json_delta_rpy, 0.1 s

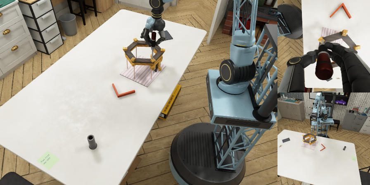R 524 -268 342, 5 -1 -100, 96 -28 5, 15, tips 0 -23 174, 30 11 175, 0 15 177, -30 95 176. Base. Camera 464 934 1154, 9 -67 -73, -99 -13 0

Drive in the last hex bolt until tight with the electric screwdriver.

{"arm": {"position": {"x": -0.1, "y": -0.1, "z": -0.3}, "grip": 0.00}}
